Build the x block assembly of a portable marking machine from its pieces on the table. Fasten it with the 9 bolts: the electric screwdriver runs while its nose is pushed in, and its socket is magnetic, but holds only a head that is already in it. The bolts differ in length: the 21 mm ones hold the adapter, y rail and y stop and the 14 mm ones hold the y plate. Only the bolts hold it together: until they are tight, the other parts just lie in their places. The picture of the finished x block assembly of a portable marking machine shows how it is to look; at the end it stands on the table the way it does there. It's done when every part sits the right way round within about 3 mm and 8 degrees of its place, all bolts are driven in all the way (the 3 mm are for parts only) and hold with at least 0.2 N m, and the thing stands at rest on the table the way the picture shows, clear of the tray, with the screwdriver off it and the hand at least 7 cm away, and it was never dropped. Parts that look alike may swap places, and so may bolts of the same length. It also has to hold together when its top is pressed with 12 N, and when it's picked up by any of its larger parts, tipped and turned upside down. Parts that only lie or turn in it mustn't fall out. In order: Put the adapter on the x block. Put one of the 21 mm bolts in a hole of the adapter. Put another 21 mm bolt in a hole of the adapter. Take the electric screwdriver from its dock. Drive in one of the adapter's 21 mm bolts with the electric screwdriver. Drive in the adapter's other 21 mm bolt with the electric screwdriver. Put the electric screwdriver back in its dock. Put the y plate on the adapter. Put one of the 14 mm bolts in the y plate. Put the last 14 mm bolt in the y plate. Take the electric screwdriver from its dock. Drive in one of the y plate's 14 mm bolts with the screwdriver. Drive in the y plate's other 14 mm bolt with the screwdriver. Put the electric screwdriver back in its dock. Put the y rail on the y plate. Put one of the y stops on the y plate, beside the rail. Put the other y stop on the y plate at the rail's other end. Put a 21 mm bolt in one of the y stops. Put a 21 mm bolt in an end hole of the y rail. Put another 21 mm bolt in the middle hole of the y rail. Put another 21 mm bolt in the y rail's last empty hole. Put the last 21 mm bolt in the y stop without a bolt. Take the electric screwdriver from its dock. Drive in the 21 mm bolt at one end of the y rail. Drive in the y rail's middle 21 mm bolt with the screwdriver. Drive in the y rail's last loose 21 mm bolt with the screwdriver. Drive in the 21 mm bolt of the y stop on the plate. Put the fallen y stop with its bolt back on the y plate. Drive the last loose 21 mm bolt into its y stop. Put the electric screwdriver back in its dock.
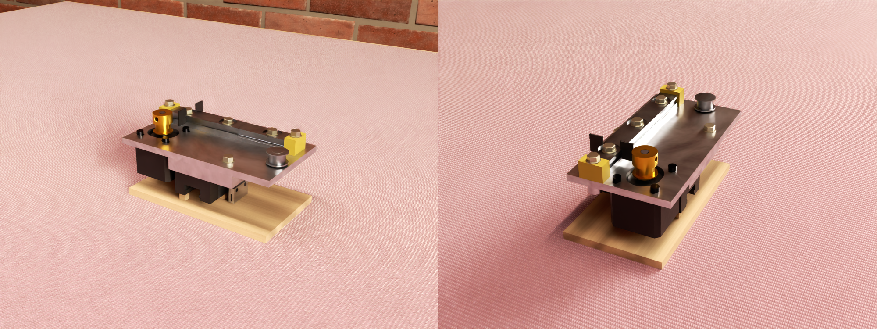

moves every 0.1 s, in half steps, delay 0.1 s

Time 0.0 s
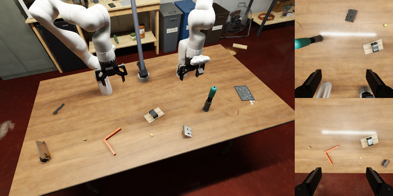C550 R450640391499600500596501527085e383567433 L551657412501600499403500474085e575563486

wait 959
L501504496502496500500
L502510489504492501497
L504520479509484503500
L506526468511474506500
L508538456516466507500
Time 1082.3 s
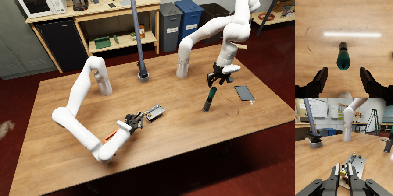C550 R478706387551514585586496449015e375677366 L592674414501600500403500475065e630589482

L500526500500500498487
L500536500
L500542500
L500544500
L500542500
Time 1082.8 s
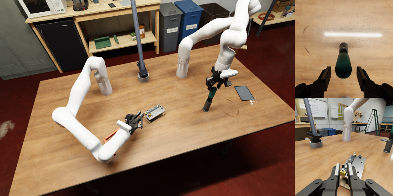C550 R478706387551514585586496449015e375677366 L592682414501600500403501474052e632591480

L498538498e512516490
L498534498
L500526500
L500516500
L500508502
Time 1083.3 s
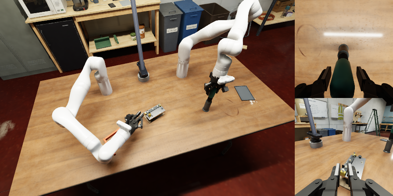C550 R478706387551514585586496449015e375677366 L592692413501600500403501475052e634595477

L502504502
L502502502
hold
hold
L500498500500500500460
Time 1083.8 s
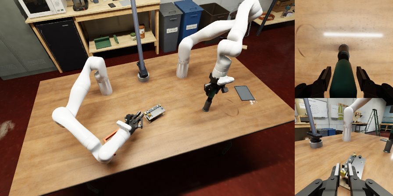C550 R478706387551514585586496449015e375677366 L592693414501600500403501475052e635595477

L500500500500500500460
L500500500500500500460
L500500500
L500500500500500500460
L500500500500500500490
L498500500498500500490
L500500500498500500490
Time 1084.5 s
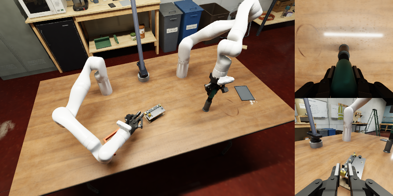C550 R478706387551514585586496449015e375677366 L592693414502600500403501474036e635595477

hold
L500500498
L500500498500500500500
hold
hold
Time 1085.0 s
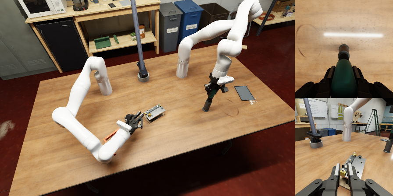C550 R478706387551514585586496449015e375677366 L592693414502600500403501474036e635595477

hold
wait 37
R504500501498498500500
R511500504496496503493
R522498510495494505500
R531498513491492506500
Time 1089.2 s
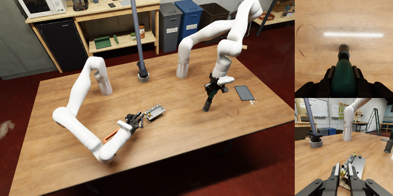C550 R479706388550515585587496450015e377676366 L592693414502600500403502474036e635595477

R544500519487486508500
R555504521484484511500
R563510523482482511500
R565516521481482509500
R558522520483482509500
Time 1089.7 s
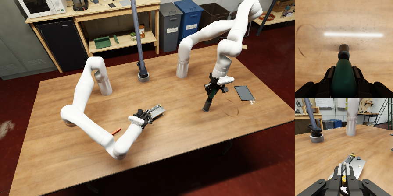C550 R491707392538529588592498461006e394668362 L592693414502600500403502474036e635595477

R548524518485486507500
R532528510489492506500
R521532506492494503500
R511532502
R505526503498500500500
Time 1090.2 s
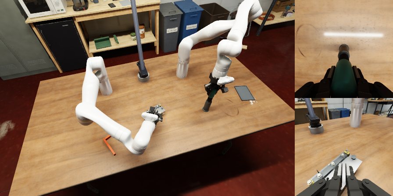C550 R502714396525541588596500472006e413664362 L592693414502600500403502474036e635595477

R500518500
R498510500
hold
R498502500
hold
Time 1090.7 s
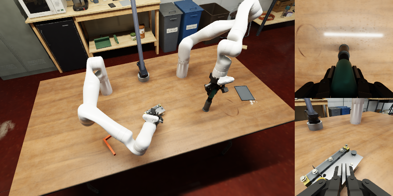C550 R502718396525542587596499473006e414666362 L592693414502600500403502474036e635595477

hold
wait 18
R500502500
R500504500
R500506500
R500506500
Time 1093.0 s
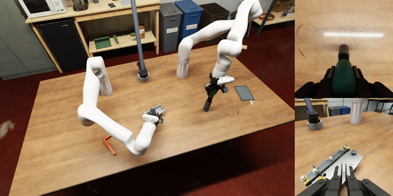C550 R502719396525542587596499472006e413667362 L592693414502600500403502474036e635595477

R500506500
R500506500
R500508500
R500510500
hold
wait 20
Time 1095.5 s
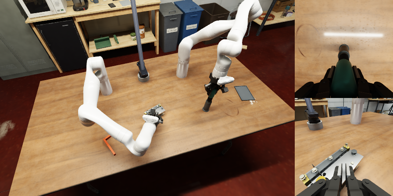C550 R502719396525541588596499473006e414667362 L592693414502600500403502474036e635595477

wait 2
L500498500
L500494500
L500486500
L500476500
L500468500
L500462500
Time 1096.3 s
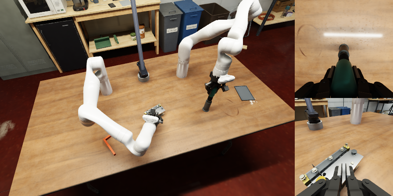C550 R502719396525541588596499473006e414667362 L592690414501600499403501474036e634594478

L500454500
L502448498
L500440498e488484510
L498436502
L492434503
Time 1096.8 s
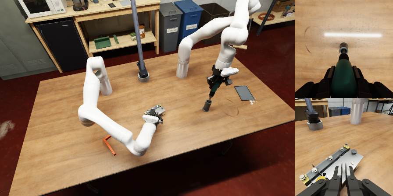C550 R502719396525541588596499473006e414667362 L592676414501600499403501475036e631590481

L484434501
L468440502
L454448502
L439458501
L429466499
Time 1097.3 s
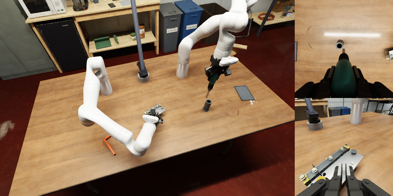C550 R502719396525541588596499473006e414667362 L585661414502600499403501474036e624583483

L419472500
L413476501
L409482502
L409490502
L411496502
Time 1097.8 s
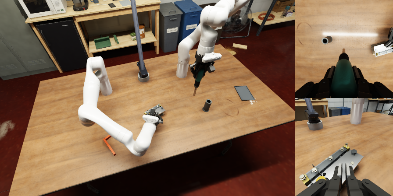C550 R502719396525541588596499473006e414667362 L562655414502600500403502474036e612578476

L409498504500500502500
L409500504e457498463
L409504502
L407508501
L403510503
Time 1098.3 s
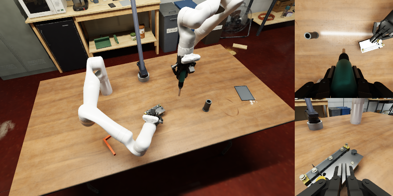C550 R502719396525541588596499473006e414667362 L538656415502600500403502474036e599576466

L405516505
L411520504498500502500
L425526503
L440530503
L458536502
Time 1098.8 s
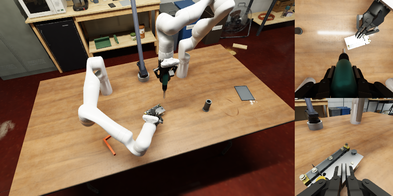C550 R502719396525541588596499473006e414667362 L515662415501600500403501474036e584577454

L471538499
L486536499
L496530499
L498520500
L500510502
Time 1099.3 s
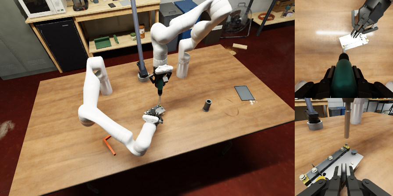C550 R502719396525541588596499473006e414667362 L510671415501600500403501474036e580580449

L500504502
hold
hold
hold
hold
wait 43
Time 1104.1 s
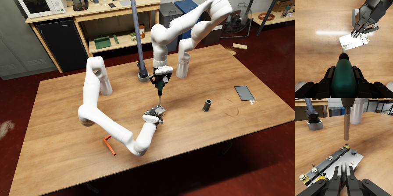C550 R502719396525541588596499473006e414667362 L510672415501600500403501474036e580580449

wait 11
L500500498
L498502498
L498506498
L500510498
L502512498
L500508498
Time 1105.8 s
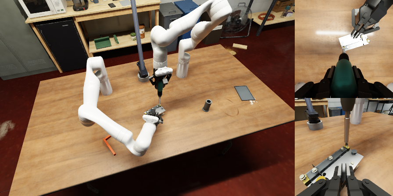C550 R502719396525541588596499473006e414667362 L510674415501600500403501474036e580581448

L500504498
hold
hold
hold
hold
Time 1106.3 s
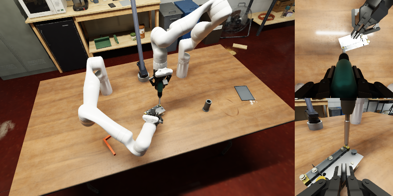C550 R502719396525541588596499473006e414667362 L510675415501600499403500474036e580581447

hold
hold
hold
L500502500
L500504500
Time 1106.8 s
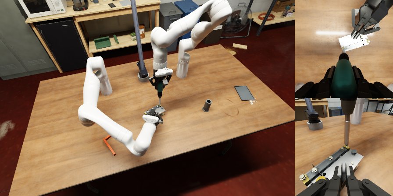C550 R502719396525541588596499473006e414667362 L510675415501600499403501474036e580581447

L500508500
L502512502
hold
L502510500
L502512500
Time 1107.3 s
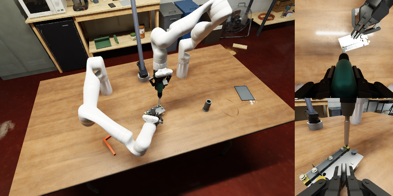C550 R502719396525541588596499473006e414667362 L510676415501600499403501474036e580581447

L500512500
hold
L498502498
L498504498
L500510500
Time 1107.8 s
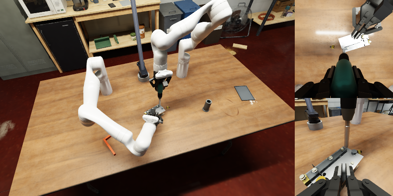C550 R502719396525541588596499473006e414667362 L510678415501600500403501474036e580582446

L502514500
L502514500
L502512500
hold
L496506501
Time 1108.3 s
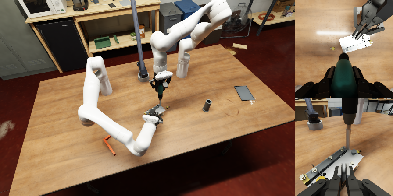C550 R502719396525541588596499473006e414667362 L510681415501600500403501474036e579583446

hold
Le488482523
L500494500
L498488500
L498480498
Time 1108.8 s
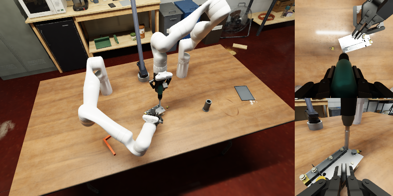C550 R502719396525541588596499473006e414667362 L510681415501600500403501474036e578581448

L498470498
L498466498
L500464498
L500468500
L500472500
